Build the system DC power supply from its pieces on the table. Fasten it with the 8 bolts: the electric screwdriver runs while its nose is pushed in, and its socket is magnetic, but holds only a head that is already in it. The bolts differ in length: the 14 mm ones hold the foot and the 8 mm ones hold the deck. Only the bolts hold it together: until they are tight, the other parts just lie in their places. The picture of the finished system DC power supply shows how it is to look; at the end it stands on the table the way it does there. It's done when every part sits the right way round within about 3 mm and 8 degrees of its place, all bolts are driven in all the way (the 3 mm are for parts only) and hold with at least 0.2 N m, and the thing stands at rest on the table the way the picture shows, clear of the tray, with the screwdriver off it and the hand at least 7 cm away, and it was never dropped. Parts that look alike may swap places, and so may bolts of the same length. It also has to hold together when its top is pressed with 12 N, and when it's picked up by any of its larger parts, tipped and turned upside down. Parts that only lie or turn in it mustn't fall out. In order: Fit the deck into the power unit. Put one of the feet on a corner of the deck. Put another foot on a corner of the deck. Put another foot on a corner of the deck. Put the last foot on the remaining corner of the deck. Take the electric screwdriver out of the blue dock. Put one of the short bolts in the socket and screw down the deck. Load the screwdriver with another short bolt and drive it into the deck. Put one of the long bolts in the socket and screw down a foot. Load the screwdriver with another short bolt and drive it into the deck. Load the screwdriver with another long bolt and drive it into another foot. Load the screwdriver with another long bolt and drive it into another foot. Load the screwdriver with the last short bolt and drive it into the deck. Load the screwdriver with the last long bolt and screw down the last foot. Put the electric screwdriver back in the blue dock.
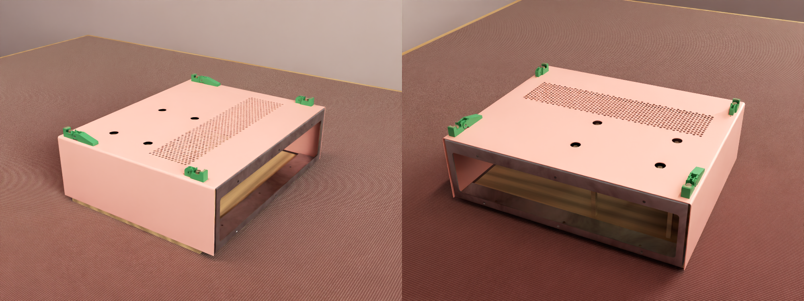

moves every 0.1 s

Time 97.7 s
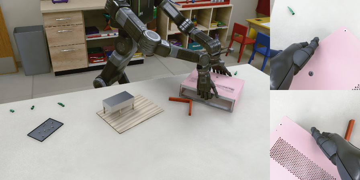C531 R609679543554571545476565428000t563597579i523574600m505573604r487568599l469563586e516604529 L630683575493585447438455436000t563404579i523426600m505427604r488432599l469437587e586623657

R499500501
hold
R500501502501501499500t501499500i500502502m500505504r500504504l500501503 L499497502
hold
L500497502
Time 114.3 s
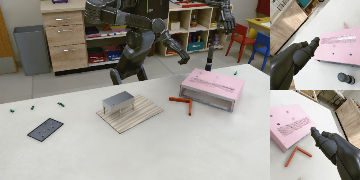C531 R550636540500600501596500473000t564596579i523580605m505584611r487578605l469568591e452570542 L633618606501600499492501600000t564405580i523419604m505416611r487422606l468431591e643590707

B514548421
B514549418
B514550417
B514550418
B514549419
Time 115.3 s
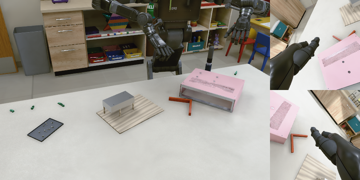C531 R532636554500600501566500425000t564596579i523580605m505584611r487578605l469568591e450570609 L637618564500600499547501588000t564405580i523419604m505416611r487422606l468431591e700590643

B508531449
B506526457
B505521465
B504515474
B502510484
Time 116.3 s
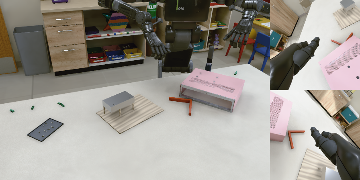C531 R528636559501600501555500416000t564596579i523580605m505584611r487578605l469568591e456570627 L634618554500600499559501581000t564405580i523419604m505416611r487422606l468431591e709590620

hold
hold
hold
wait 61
L500500501500501499500
L501503502499504497500
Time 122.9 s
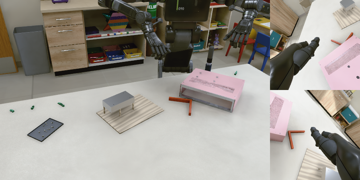C531 R528636559501600501555500416000t564596579i523580605m505584611r487578605l469568591e456570627 L634618554500600499560501580000t564405580i523419604m505416611r487422606l468431591e708590620

L501506503498507494500
L502510505497511491500
L502513505496515488500e499497498
L503515506496518486500
L504517506495521483500
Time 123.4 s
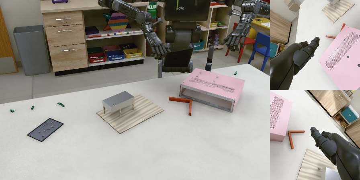C531 R528636559501600501555500416000t564596579i523580605m505584611r487578605l469568591e457570627 L635624555516598492575493566000t564405580i523419604m505416611r487422606l468431591e708589619

L506520507495524482500e499497496
L506521507495528480500
L507521508495530479500e499495496
L508520508495533477500
L509521507496535477500e498494496
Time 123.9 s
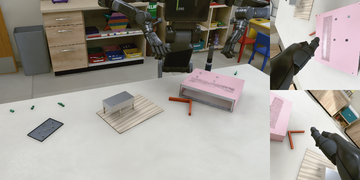C531 R528636559501600500555500416000t564596579i523580605m505584611r487578605l469568591e456570627 L640634558541586469591466525000t564405580i523419604m505416611r487422606l468431591e707588617

L509522507497538476500
L509520507497539476500e498494495
L508520508499540476500
L508518508500540477500e498494495
L508517508501541478500
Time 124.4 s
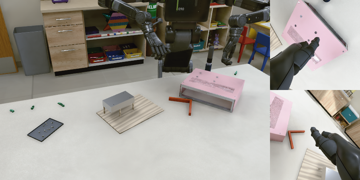C531 R528636559501600501555500416000t564596579i523580605m505584611r487578605l469568591e456571627 L644645560540566437566431469000t564405580i523419604m505416611r487422606l468431591e706586615

L508517509502541478500e498493496
L507517509503539479500
L505515509504537480500e497494495
L505514510505536481500
L505513511505534483500e498494497
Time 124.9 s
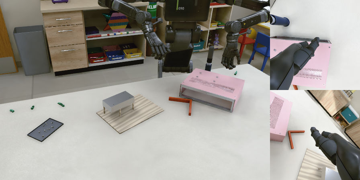C531 R528635559501600500555500416000t564596579i523580605m505584611r487578605l469568591e457570627 L646653564512561421504421439000t564405580i523419604m505416611r487422606l468431591e705583613

L505514511506531485500
L505511510505528486500
L505509510505524488500e499496497
L504507509505521490500
L503506508505517492500
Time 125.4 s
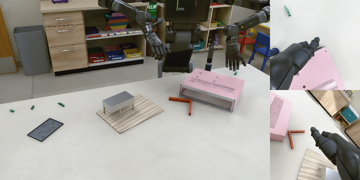C531 R528636559501600501555500416000t564596579i523580605m505584611r487578605l469568591e456571627 L648660569490568427457431442000t564405580i523419604m505416611r487422606l468431591e705581612

L503504506503513494500
L502504504502509496500
L501502503
L500500502501501499500
L500499501500500499500
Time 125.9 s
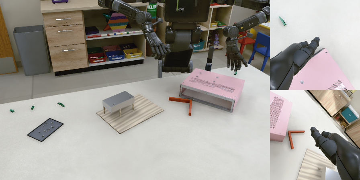C531 R528636559501600501555500416000t564596579i523580605m505584611r487578605l469568591e456571627 L649662571484571432445436446000t564405580i523419604m505416611r487422606l468431591e705581612

hold
hold
hold
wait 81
R504501497501502500500 L500503501
R512506489503506500500 L500513501
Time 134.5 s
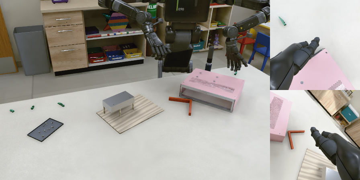C531 R529636558501600502553501415000t564596579i523580605m505584611r487578605l469568591e457571627 L649663571485571431444436447000t564405580i523419604m505416611r487422606l468431591e705581612

R524511480505510499500 L499522500
R536515474507514498500 L499528499
R543517473508517497500 L500529498
R546517477507518495500e539509458 L500530499e491512494
R545516482507518494500 L500527500
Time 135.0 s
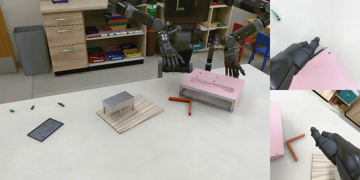C531 R550645546508599514529511405000t564596579i523580605m505584611r487578605l469568591e472575606 L648677570485571432444437446000t564405580i523419604m505416611r487422606l468431591e701588609

R542514487507518494500 L500522501
R540516492508518493500 L500516502
R539515495507518493500 L499507501
R537515497508517493500
R534514499508517493500
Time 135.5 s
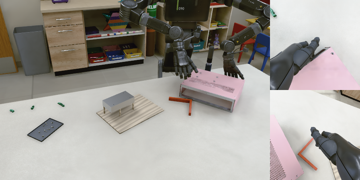C531 R571653543526594523501524403000t564596579i523580605m505584611r487578605l469568591e490582594 L648683570485571431444436447000t564405580i523419604m505416611r487422606l468431591e699591608

R532515502509517493500
R531515504509517494500
R530516506510516494500
R527516509511516494500
R522520509509514495500
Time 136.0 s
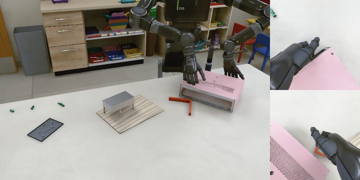C531 R587661545543585529476542412000t564596579i523580605m505584611r487578605l469568591e503591590 L648683570485571431444436447000t564405580i523419604m505416611r487422606l468431591e699591608

R515530507506510497500
R508538504504506499500
R504540503
R502538502
R500532502
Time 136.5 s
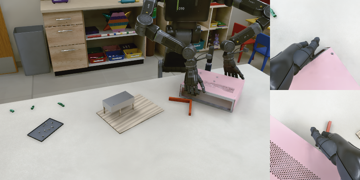C531 R592680547547583531471547417000t564596579i523580605m505584611r487578605l469568591e512601591 L648683570485571431444436446000t564405580i523419604m505416611r487422606l468431591e699591608

R499523502
R499512502
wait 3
R499498500
hold
hold
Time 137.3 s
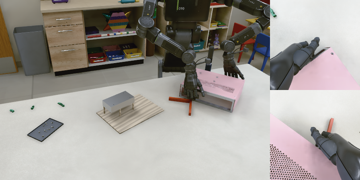C531 R592684547547583530471547417000t564596579i523580605m505584611r487578605l469568591e514605592 L648683570485571431444436447000t564405580i523419604m505416611r487422606l468431591e699591608

hold
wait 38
R502499506 L496498497
R506499512499500499500 L492498491
R508497514 L490495489
R506493512 L491492490
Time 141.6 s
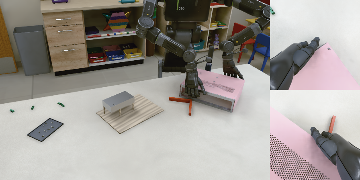C531 R594684551547583530471546416000t564596579i523580605m505584611r487578605l469568591e513605593 L646682567485571432444437447000t564405580i523419604m505416611r487422606l468431591e697591606

R503490508 L494490494
R501489505i500497499m500497499r500496499l500497499 L497490498i500504499m500503498r500503498l501503498
R500488502i500494496m500493495r500494496l500495496 L498489501i500506496m500507495r500506495l501505496
R500487501r500494496 L499487501t499499500r500506495l501505496
R500484500t498501500i500494496m500494496r501495497l501496497 L499484501500501500500t498498500i500506496m500505497r500505497
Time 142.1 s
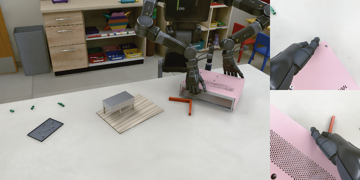C531 R595680552548583530471547417000t564596579i523577602m505578607r487572602l468565588e512603592 L645678565484571431444436447000t564404580i523423602m505423607r487427601l469434588e697589605

R499479500t495502500m500496498r501496498 L498481502t495497499m500504498r501504498l501503498
R499483501t494503499i500496498m500496498r500496498l501497498 L498484503i500504498m500504498r501504498
R499489501t495503499 Lt498499499
Lt498499499l500502499
Rt499500500 Lt499500500
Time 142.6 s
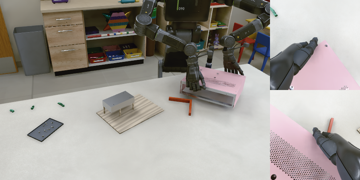C531 R595675552548582530471547417000t558599578i523574601m505573604r487568600l469563587e510601591 L645674565484570431444436448000t559402579i523425600m505427604r488432599l469436587e698587606

Rt502499500
Lt502501501
Rt503499501
Rt503499501 Lt503501500
Lt502501500
hold
Rt501499500
hold
Lt501501500
hold
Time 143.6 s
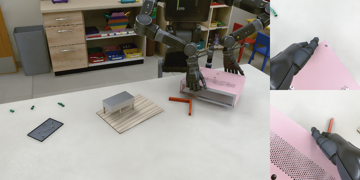C531 R595675552548582530471548417000t563596579i523574600m505573604r487568600l469563587e510601591 L645674565483570431444435448000t563404579i523425600m505427604r488432599l469436587e698587606

hold
hold
hold
hold
hold
hold
hold
hold
hold
hold
Rt501500500
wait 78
R499493501 L499493501
R500481501500500502500 L499482501502499500500
R500467501 L499469500
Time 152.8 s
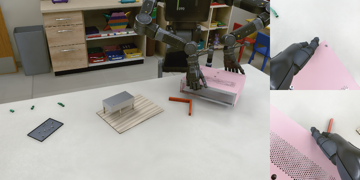C531 R595672552548582531471548417000t564596579i523574600m505573604r487568600l469563587e510600591 L645671565484571431445436447000t563404579i523425600m505427604r488432599l469436587e699586607

R499457501500500502500 L498458501503500500500
R496455504501500502500 L495454503504501500500
R486458511501501502500 L486457507503502501500
R475464518500503502500 L476465511503503501500
R465478524500505502500 L466478514502504500500e481492480
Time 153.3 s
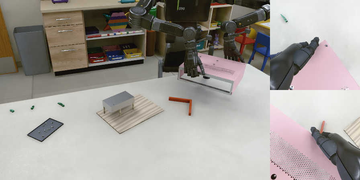C531 R589654557548582531468549419000t564596579i523574600m505573604r487568600l469563586e502590590 L639653568480572434444436448000t563404579i523425600m505427604r488432599l469436587e701578607

R459489527500506501500e463491514 L460487516502506499500
R457496530500506501500 L459495517502506499500
R458494530499505501500 L460496517501506500500
R458497530499506502500 L461500518501506500500
R458496530499506502500 L461498518501506500500
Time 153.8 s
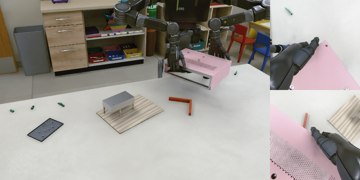C531 R568653570552582525459550424000t564596579i523574600m505573604r487568600l469563586e481587601 L619652575473572436438436455000t563404579i523425600m505427604r488432599l469436587e687578595

R458497529500506502500 L460497518502506499500
R458498528500506502500 L460496518502506499500
R458498529500506502500 L460495518502506499500
R459496530499506502500 L461494517502506500500
R459496530499506502500e471490541 L461496518501506500500
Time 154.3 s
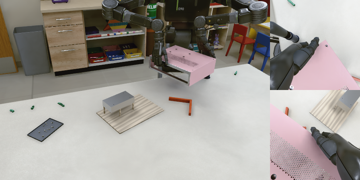C531 R546653584554582519450550429000t564596579i523574600m505573604r487568600l469563586e463585619 L598651583466572440433436462000t563404579i523425600m505427604r488432599l469436587e667582585

R460496530500506502500 L461498519501506500500
R460496530500506502500 L462499519502506499500
R461495529500506502500 L463497517502506499500
R467496525500505502500 L468496514501505499500
R476496519500503502500 L476496512501504500500
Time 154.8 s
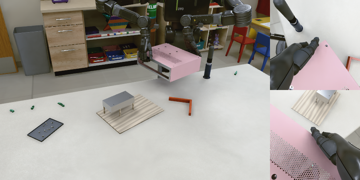C531 R528652597556582514443550435000t564596579i523574600m505573604r487568600l469563586e450580644 L578651591460572443429437469000t563404579i523425600m505427604r488432599l469436587e646585582

R488496511 L488497507502502499500
R497496504
L502497501502500499500
L502497501
R500497501499500502500
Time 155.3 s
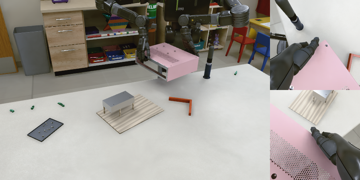C531 R526652598556582514443550435000t564596579i523574600m505573604r487568600l469563586e449579649 L577652592459573445429437470000t563404579i523425600m505427604r488432599l469436587e642586582

hold
hold
hold
hold
hold
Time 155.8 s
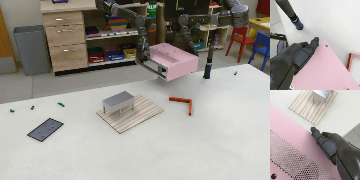C531 R525652599556582513443550435000t564596579i523574600m505573604r487568600l469562586e449579649 L576652592459573444429437470000t563404579i523425600m505427604r488432599l469436587e642586582

hold
hold
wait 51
B500497501
B501493503
B501489506
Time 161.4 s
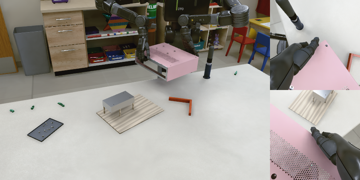C531 R525652598556582513443550435000t564596579i523574600m505573604r487568600l469562586e448579648 L576652592459572444429437469000t563404579i523425600m505427604r488432599l469436587e641586582

B502485508
B502480509
B503476511
B503473513
B504469515
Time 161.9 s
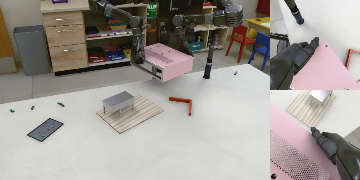C531 R516652595556582516446550432000t564596579i523574600m505573604r487568600l469562586e437579642 L567652591462573443430437467000t563404579i523425600m505427604r488432599l469436587e633586583

B504465517
B505462519
B505458521
B505455522
B506452523
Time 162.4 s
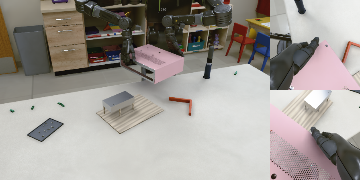C531 R500652588554582520451550429000t564596579i523574600m505573604r487568600l469562586e418579629 L551652587466573440433437462000t563404579i523425600m505427604r488432599l469436587e618586584

B507449524
B507448526
B507445527
B507443528
B507441529
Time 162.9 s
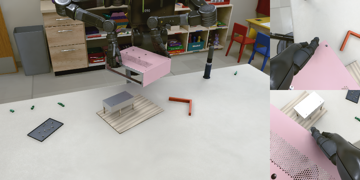C531 R479652576552582525458550424000t564596579i523574600m505573604r487568600l469562586e394579610 L531652581472573437437437455000t563404579i523425600m505427604r488432599l469436587e597586584

B508439530
B508439530
B508437531
B508436531
B509436531
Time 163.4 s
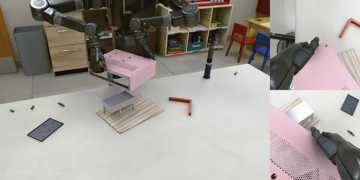C531 R457652561549582531467550420000t564596579i523574600m505573604r487568600l469562586e368579584 L507652571479573434442437448000t563404579i523425600m505427604r488432599l469436587e573586582

B509437531
B509437531
R502496501 B508437531
B508437530
B508438530
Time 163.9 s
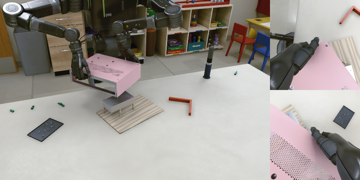C531 R436652542545582536476550417000t564596579i523574600m505573604r487568600l469562586e346579555 L485652558487573432449437442000t563404579i523425600m505427604r488432599l469436587e549586577

B508440529
B507442528
B507443528
B507446527
B507448526
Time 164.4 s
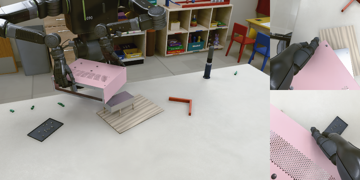C531 R419652523541582541485550415000t564596579i523574600m505573604r487568600l469562586e328579526 L466652544494573431455437437000t563404579i523425600m505427604r488432599l469436587e528586569

B506451524
B506454522
B506456521
B505460520
B504462519
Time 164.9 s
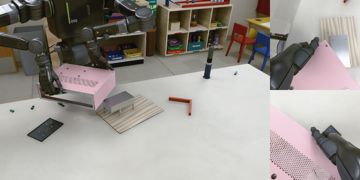C531 R407652507538582544492550414000t564596579i523574600m505573604r487568600l469562586e316579502 L452652532500573431460437433000t563404579i523425600m505427604r488432599l469436587e512586562

B504466516
B504470514
B503475513
B502478511
B502482509
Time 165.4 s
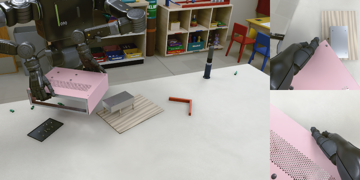C531 R400652496535582546497550413000t564596579i523574600m505573604r487568600l469562586e310579486 L444652523504573431464437431000t563404579i523425600m505427604r488432599l469436587e502586557

B502486506
B501491504
B500495502
hold
hold
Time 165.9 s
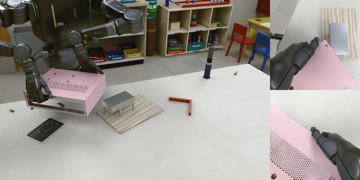C531 R398652493534582546498550413000t564596579i523574600m505573604r487568600l469562586e308579482 L441652521505573431465437431000t563404579i523425600m505427604r488432599l469436587e499586555

hold
hold
hold
hold
hold
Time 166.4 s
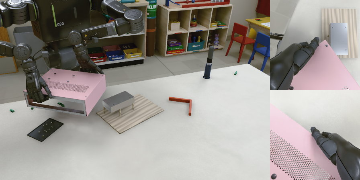C531 R398652493535582546498550413000t564596579i523574600m505573604r487568600l469562586e307579482 L441652521505573431465437431000t563404579i523425600m505427604r488432599l469436587e499586555

hold
hold
hold
R500496501500500500500 L500497502501500500500
hold
hold
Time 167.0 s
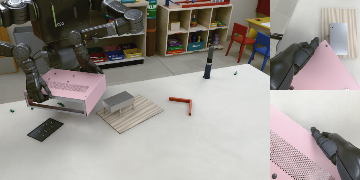C531 R398652493535581547499551414000t564596579i523574600m505573604r487568600l469562586e307579483 L441652521505572431465436431000t563404579i523425600m505427604r488432599l469436587e499586555

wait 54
L501496503
R511496500498496501500 L507496507501496500500
R526496499498492501500 L517496512501492500500
R541496497498488501500 L526497516502489500500
R549496497498486501500 L531498518502486501500
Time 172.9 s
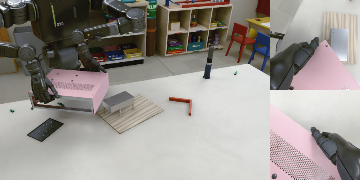C531 R407652493531581550507551414000t564596579i523574600m505573604r487568600l469562586e316581477 L447651524511572431471436429000t563404579i523425600m505427604r488432599l469436587e503586559

R554496497498485501500 L533498519502485501500
R554496499498485501500 L533498519502485500500
R552495500498486501500e556503482 L531497518502485500500
R552495500498485500500 L530497516502485500500
R553496500498485500500 L530497515502485500500
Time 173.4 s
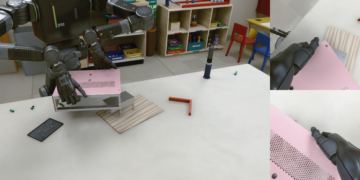C531 R434652492516581557529551419000t564596579i523574600m505573604r487568600l469562586e343585467 L465652533529572437491437423000t563404579i523425600m505427604r488432599l469436587e513586571

R554495501498485500500 L530497515501485501500
R555496502498485500500 L529498515501485501500
R555496502498485500500 L528497514502485501500
R556495502498486500500 L527496512502485501500
R556495503498486500500 L527496511501485501500
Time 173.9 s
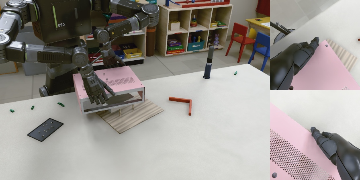C531 R461652492500580560549552430000t564596579i523574600m505573604r487568600l469562586e372587467 L480652540544573447511437423000t563404579i523425600m505427604r488432599l469436587e520585584

R557496504498485500500 L527497511501485501500
R557497506497485499500 L527497510501485501500
R556498506497486499500 L526498509501485501500
R553500505498486499500 L524500508501485501500
R538509504498490499500 L516509505501489501500
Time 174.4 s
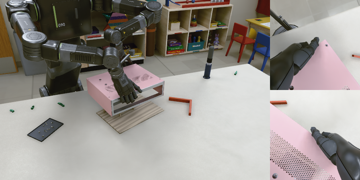C531 R489653494485580558565552445000t564596579i523574600m505573604r487568600l469563586e402589480 L495653545556572460531437429000t563404579i523425600m505427604r488432599l469436587e524584596

R520520502498494499500 L509519502501493501500
R505528499 L502524501
R499528498 L498524500
R497526499497500499500 L498524500501500501500e496510498
R498524499 L499524499
